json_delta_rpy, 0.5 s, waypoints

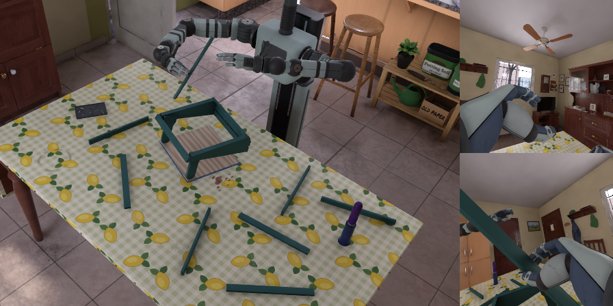R 570 -131 343, -26 93 -27, 81 36 47, 21, tips 12 22 104, 20 55 106, 5 56 104, -8 36 47. L 588 72 515, 17 -93 -33, -86 2 -51, 50, tips 12 -8 104, 20 -71 105, 5 -70 105, -8 -34 56. Base. Camera 1761 1027 1449, -58 -44 -69, -65 76 7

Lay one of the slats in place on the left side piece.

{"right": {"position": {"x": 31.8, "y": 106.7, "z": 81.2}, "rotation": {"roll": 24.1, "pitch": 4.4, "yaw": -3.0}, "grip": 0.07, "thumb": {"thumb_x": 2.2, "thumb_y": 19.7, "thumb_z": -6.2}, "index": {"index_x": -1.4, "index_y": -12.3, "index_z": -3.3}, "middle": {"middle_x": -0.4, "middle_y": -7.5, "middle_z": -2.8}, "ring": {"ring_x": 0.0, "ring_y": 0.0, "ring_z": -0.1}}, "left": {"position": {"x": 3.3, "y": -14.0, "z": -4.4}, "rotation": {"roll": -0.4, "pitch": -0.6, "yaw": 0.0}, "grip": 0.63, "thumb": {"thumb_x": -0.1, "thumb_y": 0.4, "thumb_z": 0.0}, "index": {"index_x": 0.0, "index_y": -0.2, "index_z": 0.0}, "middle": {"middle_x": 0.0, "middle_y": -0.5, "middle_z": -0.2}, "ring": {"ring_x": 0.0, "ring_y": -0.3, "ring_z": -0.1}}}
